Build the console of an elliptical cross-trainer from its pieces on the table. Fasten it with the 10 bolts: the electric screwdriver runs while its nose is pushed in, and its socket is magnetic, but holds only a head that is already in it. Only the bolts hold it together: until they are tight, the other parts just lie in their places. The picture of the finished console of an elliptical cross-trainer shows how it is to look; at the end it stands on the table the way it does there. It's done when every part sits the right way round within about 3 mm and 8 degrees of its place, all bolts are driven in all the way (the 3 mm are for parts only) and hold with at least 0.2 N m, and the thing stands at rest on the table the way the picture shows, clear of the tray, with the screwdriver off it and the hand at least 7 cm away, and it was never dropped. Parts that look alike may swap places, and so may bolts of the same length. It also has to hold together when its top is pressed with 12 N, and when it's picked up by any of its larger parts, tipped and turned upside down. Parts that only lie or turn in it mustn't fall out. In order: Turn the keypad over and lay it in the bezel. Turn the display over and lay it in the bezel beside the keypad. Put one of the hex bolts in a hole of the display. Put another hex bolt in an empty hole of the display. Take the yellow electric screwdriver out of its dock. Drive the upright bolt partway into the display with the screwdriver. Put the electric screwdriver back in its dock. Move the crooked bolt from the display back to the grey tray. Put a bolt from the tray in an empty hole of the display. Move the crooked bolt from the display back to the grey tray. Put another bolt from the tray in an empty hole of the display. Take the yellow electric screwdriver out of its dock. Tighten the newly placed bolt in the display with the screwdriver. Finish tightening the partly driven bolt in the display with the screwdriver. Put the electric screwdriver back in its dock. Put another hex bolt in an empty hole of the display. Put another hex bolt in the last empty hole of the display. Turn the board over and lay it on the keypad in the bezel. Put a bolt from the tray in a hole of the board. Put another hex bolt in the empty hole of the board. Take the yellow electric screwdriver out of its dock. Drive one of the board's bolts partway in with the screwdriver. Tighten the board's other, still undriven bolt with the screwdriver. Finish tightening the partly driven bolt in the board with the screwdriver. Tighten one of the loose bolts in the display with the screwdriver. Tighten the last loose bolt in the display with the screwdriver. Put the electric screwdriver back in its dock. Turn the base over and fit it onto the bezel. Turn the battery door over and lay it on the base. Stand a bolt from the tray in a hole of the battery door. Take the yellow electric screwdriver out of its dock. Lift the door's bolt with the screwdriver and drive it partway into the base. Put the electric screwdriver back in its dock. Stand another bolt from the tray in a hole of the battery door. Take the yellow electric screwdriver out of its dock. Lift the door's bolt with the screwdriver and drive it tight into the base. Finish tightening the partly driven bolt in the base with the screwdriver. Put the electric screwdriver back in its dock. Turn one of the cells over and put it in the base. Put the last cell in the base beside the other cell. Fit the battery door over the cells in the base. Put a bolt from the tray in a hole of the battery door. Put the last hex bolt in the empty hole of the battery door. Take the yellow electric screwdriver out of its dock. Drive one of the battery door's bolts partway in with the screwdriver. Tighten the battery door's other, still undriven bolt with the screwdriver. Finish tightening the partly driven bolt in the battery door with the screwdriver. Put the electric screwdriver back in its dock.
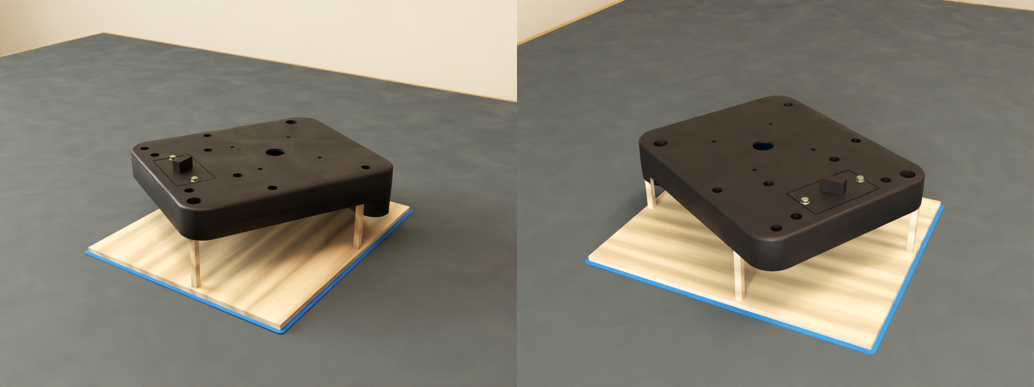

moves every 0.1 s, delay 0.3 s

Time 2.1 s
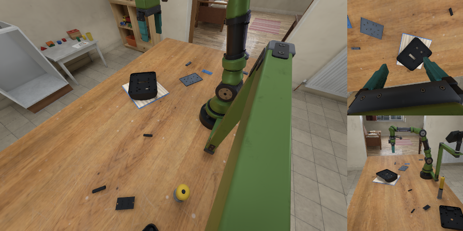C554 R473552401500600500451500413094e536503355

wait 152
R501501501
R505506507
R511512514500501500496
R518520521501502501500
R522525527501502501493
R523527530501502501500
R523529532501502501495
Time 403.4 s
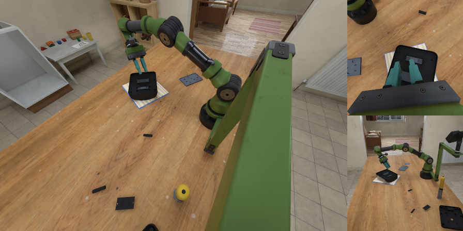C554 R454597396532582453417500445025e495539372

R489510508509484500500
R488511508509485500500
R487513508509485500500
R486514508508485500500
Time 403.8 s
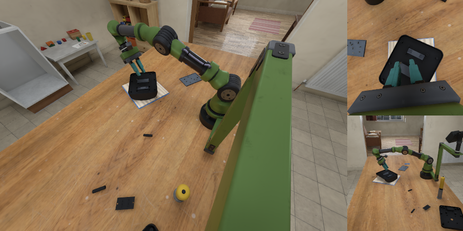C554 R450600399541587474433510426025e490545369

R487514508507486500500
R490513508506489500500
R492510505505492500500
R494506503503495500500
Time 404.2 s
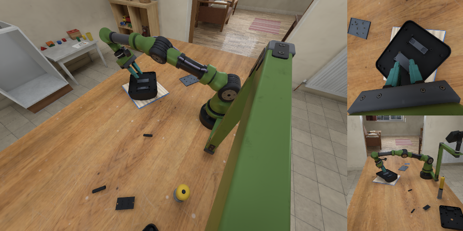C554 R444606403545589495451520415025e485552365

R495504502502497500500
R497502502
R499501501
hold
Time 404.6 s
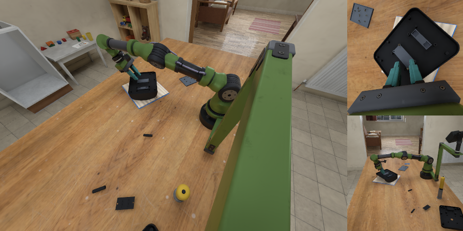C554 R441610405546589505461525411025e483556364

R500500500500499500500
hold
hold
hold
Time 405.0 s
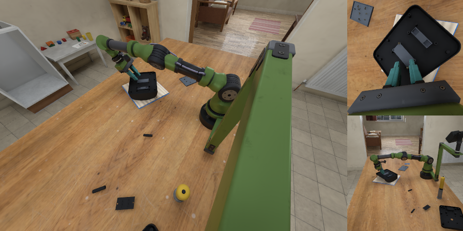C554 R441611405545589507462526411025e483557364

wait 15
R500501500500500500491
R500503501
R501505501500500500486
R500506500
R500506499
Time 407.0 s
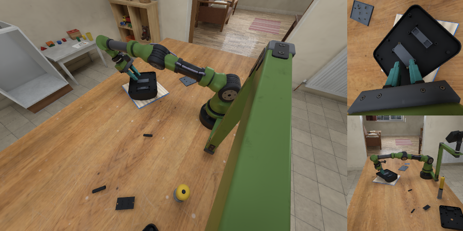C554 R441611405545589507462526411025e483557364

R500506499
R500504500
R499504500
hold
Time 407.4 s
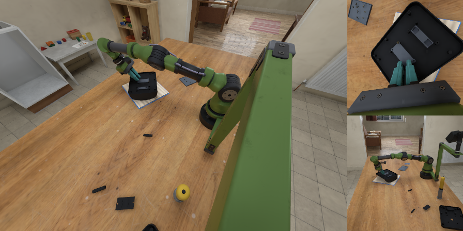C554 R441614405545589507462526411011e482558363

hold
hold
hold
hold
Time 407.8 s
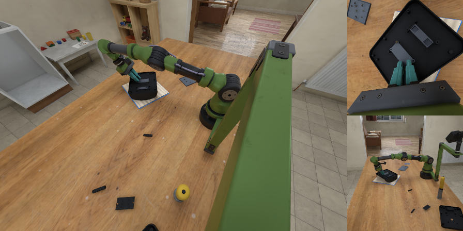C554 R441615405545589507462526411011e482559363

hold
hold
hold
hold
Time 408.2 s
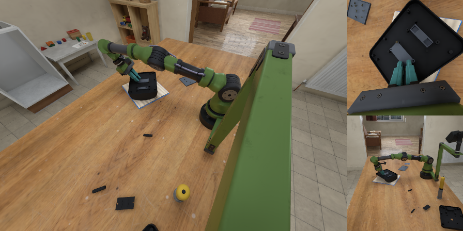C554 R441615405545589507462526411011e482559363

hold
hold
hold
hold
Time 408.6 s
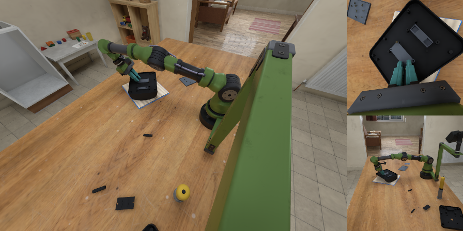C554 R441615405545589507462526411011e482559363

R500500500500500500489
hold
hold
hold
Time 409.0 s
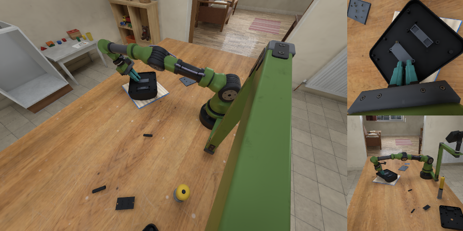C554 R441615405545589507462526411011e482559363

hold
hold
hold
hold
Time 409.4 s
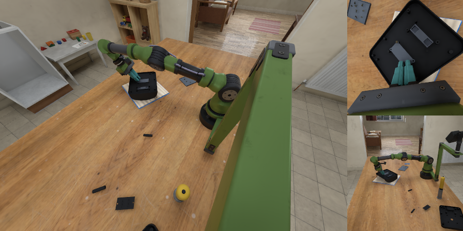C554 R441615405545589507462526411006e482559363

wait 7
R500501499500500502500
R499501499501500505500
R500501500501500508500
R500501500501500511500
R500501500501500512500
R500500500502500511500
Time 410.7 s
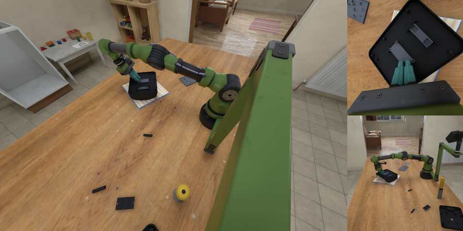C554 R441615405542590507461525411006e482555361

R500500500502500511500
R500500500502500513500
R500500500501500511500
R500500500501500505500
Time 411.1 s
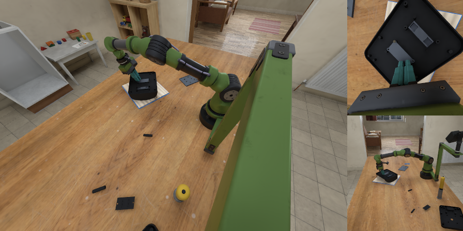C554 R441615405527596509458520412006e485545352

hold
hold
hold
hold
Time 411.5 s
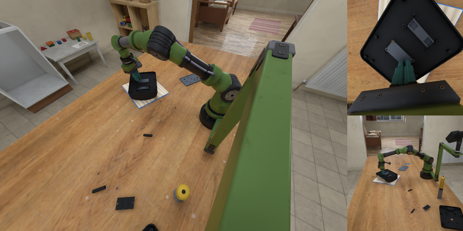C554 R441615405513599511455515412006e488538347

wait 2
R500499500
R499497500
R498493500
R498489500e500499499
R499487500
R500489500
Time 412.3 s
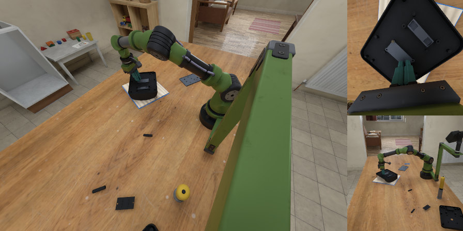C554 R441614405513599511455516412006e488538347

R500491501
R500494501
R500497501
R500499500
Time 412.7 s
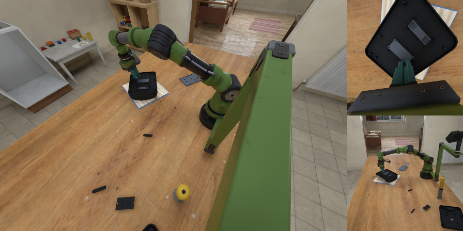C554 R440609405513599511455516412006e489537346

hold
hold
hold
hold
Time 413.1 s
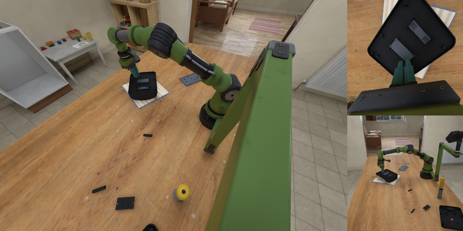C554 R440608405513599511455516412006e489536347

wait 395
R500499500
R503494501499501499500
R507490502499501498500
R514491504498501495500
R523495505497502492500
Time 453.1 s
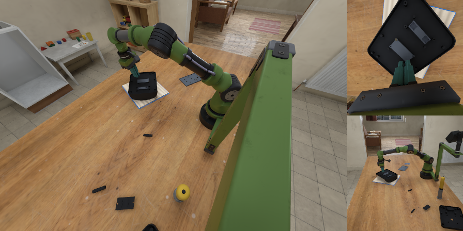C554 R441607405514599511455516412006e489536347

R533498507495503489500
R541500509494503486500
R545502511493504485500
R546504512492504485500
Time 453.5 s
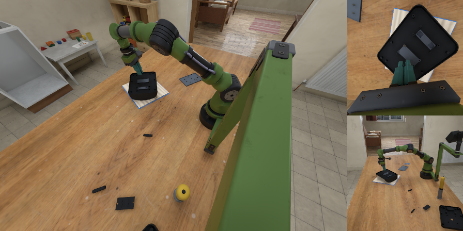C554 R450604407525597506454517413006e490535350

R545505511491504485500
R544506510491503485500
R544508510491503486500
R545510510490503486500
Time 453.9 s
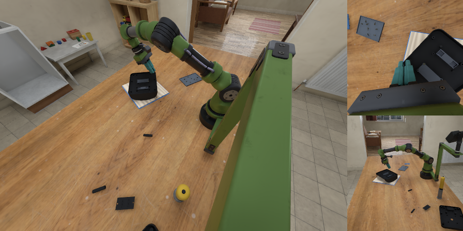C554 R468605412543590494453517413006e491535355

R545511510489503487500
R545512510489502487500
R545513511489502488500
R544514510489502489500e507512528
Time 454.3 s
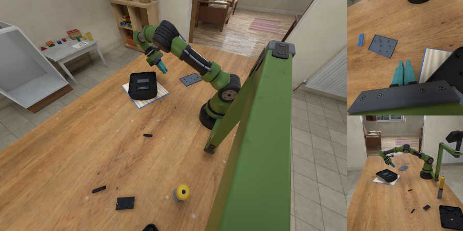C554 R488609416561577479452514413006e490539364

R543516510489501490500e511510531
R541517510489501491500e511513530
R538517510490501492500e511515527
R532516509492500494500
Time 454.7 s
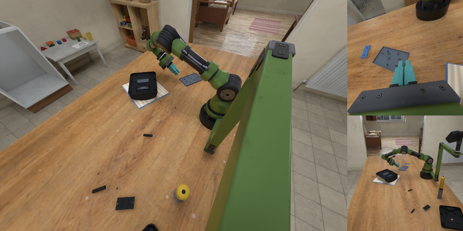C554 R507615421572560465452508413006e492546374

R520515506495500496500e507512516
R509514503
R503511502
R500509502
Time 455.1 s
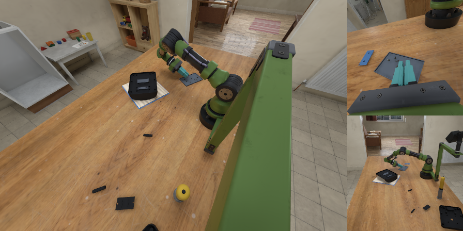C554 R523623425577546457451501413006e496552386

R499506501
hold
R500501500
hold
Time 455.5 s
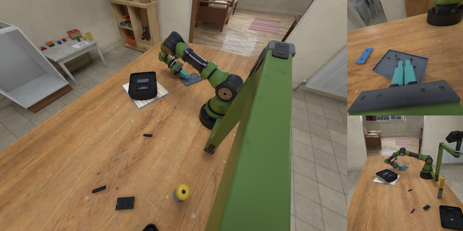C554 R524627426578545457451500413006e497556390

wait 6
R500500500500500500514
R500500500500500500505
hold
hold
hold
hold
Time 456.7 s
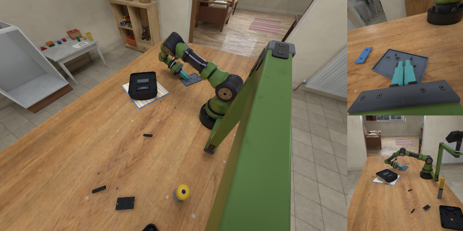C554 R524628426578546457451500413010e497556390

hold
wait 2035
R500498500
R501493501500501501500
R503491500502504502503
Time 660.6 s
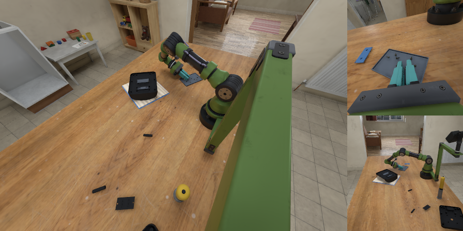C554 R524628426578546457451500413011e497556390

R505494500504509504500
R507497499506513506506
R508498499507515507500
R507499499507515507505
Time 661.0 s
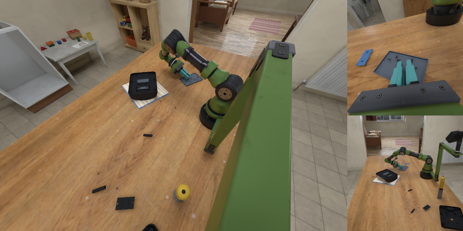C554 R525625426575548454447501415011e498554390

R506499500506515506500
R505498500506515506500
R504497500507514506500
R504496501507514506500
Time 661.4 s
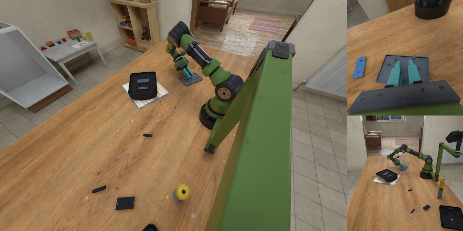C554 R528624426558560445430503429020e504548392

R504496501506515505500
R504497501506515505505
R502498502506513504500
R502501503504509503500
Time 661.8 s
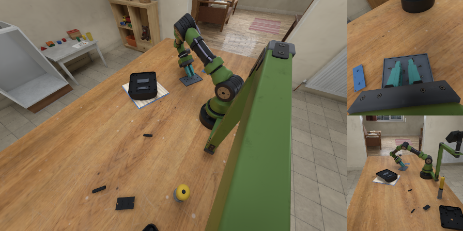C554 R530623426539570441415502447020e509542394

R501505501502505502497
R501506500
R501505500
R501503500
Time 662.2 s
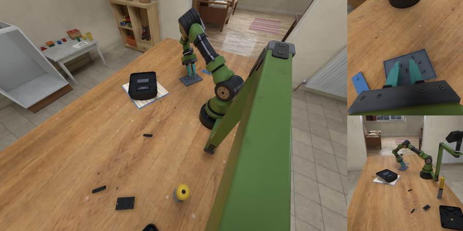C554 R531623427525576440408500462025e514538395

hold
hold
hold
hold
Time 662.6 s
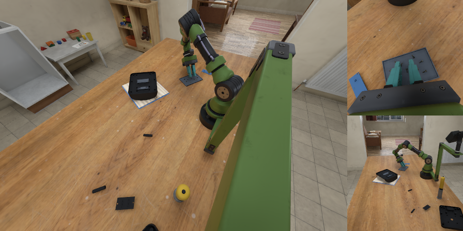C554 R531625427524577440407500463022e514538395

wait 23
R500500500500500500493
R500501500
R499503500500499500488
R499505501
R499506501500499500500
R500506500
R500505500
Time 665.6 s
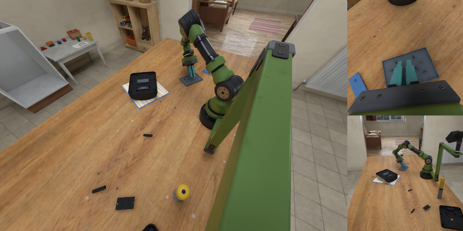C554 R531625427525577441408500462010e513539396

R500504500
R500504500
hold
hold
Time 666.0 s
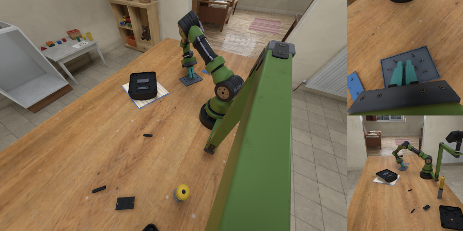C554 R531628427525576441408500461010e513540396

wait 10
R500500500500500500490
hold
hold
hold
hold
hold
